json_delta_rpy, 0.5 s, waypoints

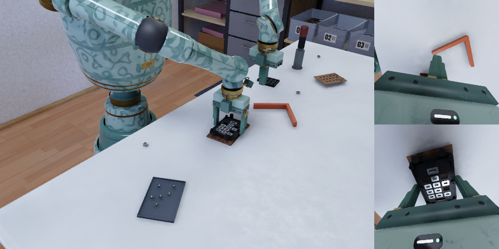R 469 62 782, 0 0 -100, 99 14 0, 88. L 459 275 867, 0 0 -100, 100 3 0, 0. Base. Camera 1016 -773 1446, -55 62 -55, 75 66 0

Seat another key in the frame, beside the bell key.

{"right": {"position": {"x": 0.0, "y": -0.1, "z": -1.7}, "rotation": {"roll": 0.3, "pitch": -0.2, "yaw": -6.1}, "grip": 0.94}, "base": {"forward": 0.0, "left": 0.2, "turn_left": 0.0}}
